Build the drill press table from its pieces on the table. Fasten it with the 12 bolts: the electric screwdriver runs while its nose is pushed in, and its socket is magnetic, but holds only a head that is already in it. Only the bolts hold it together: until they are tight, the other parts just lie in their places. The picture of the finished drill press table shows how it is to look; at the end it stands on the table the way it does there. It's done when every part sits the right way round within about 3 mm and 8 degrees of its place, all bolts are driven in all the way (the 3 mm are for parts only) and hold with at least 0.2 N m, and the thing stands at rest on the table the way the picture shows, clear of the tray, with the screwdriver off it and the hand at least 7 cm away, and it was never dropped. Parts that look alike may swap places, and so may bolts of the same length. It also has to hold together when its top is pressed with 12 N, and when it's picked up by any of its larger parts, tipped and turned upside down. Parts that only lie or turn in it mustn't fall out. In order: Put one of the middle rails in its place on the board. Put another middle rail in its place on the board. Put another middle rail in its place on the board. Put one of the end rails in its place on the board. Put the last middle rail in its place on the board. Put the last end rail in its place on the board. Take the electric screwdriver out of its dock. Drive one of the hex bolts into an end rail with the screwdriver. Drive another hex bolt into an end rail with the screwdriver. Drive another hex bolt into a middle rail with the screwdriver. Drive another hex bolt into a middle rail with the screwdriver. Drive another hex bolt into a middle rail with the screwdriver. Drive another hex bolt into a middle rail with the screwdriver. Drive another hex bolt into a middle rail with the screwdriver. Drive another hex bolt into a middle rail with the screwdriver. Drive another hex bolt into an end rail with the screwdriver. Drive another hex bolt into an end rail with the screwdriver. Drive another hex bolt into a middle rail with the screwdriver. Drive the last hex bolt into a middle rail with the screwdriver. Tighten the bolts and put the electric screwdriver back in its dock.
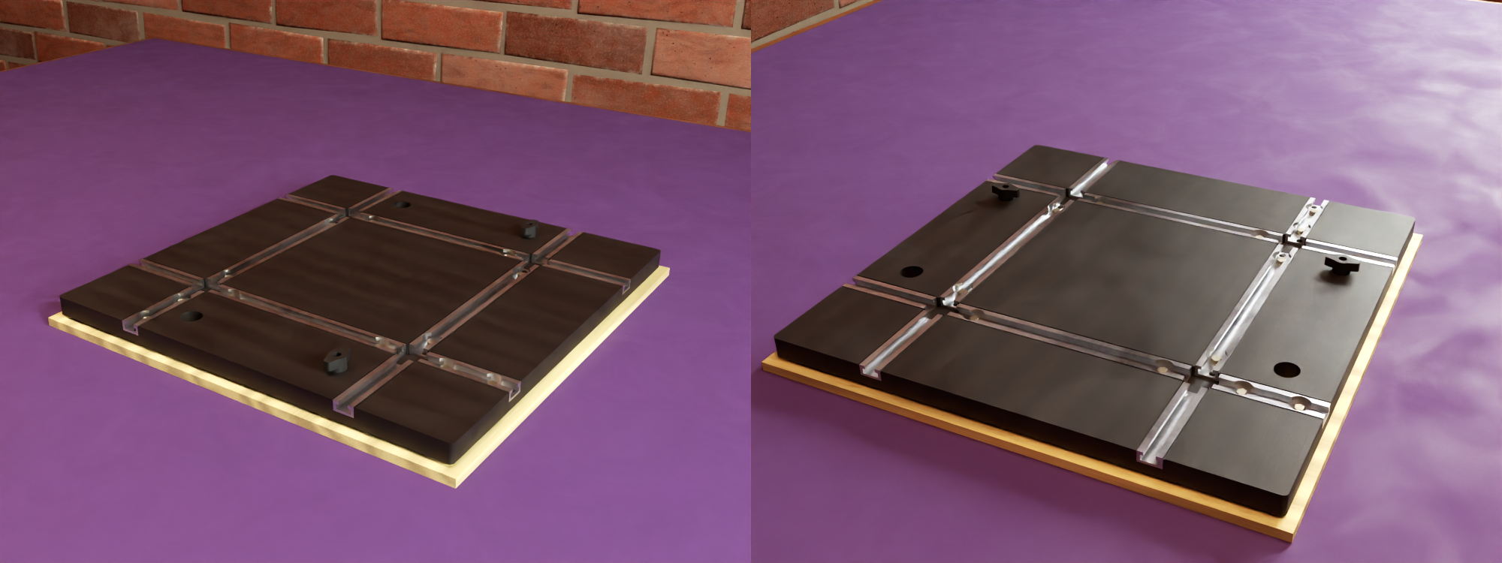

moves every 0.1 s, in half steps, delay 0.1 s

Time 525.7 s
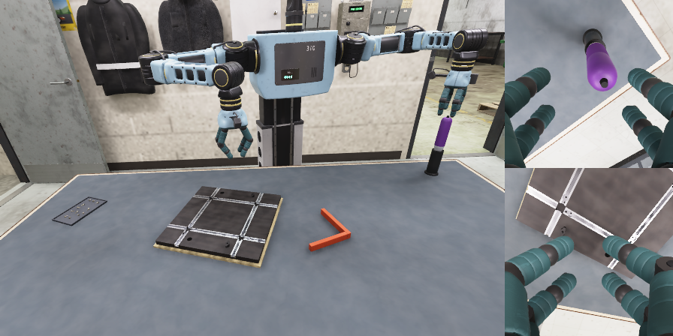C527 R483580436501600500403501475022t519480631i519519631m481520631r481481631e422523480 L673572482502600502568498573062t518539631i519461631m481461631r481539631e665517556

L504592509t500496500i500507500m500507500r500493500
L501586506t500490499i500516498m500516498r500484498
L501572506t500484497i500524495m500524495r500475495
L501556504t500501500i500497500m500497500r500503500
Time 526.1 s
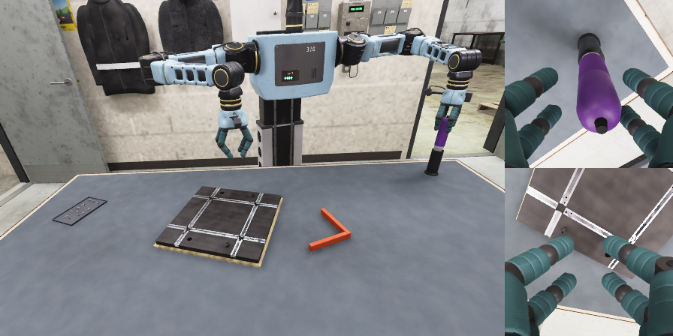C527 R483580436501600500403501475022t519480631i519519631m481520631r481481631e422523480 L674587483502600502568497573046t518533631i519471630m481471631r481529630e665518557

L501538504
L502524502r500514502
Li500493501
L500504502
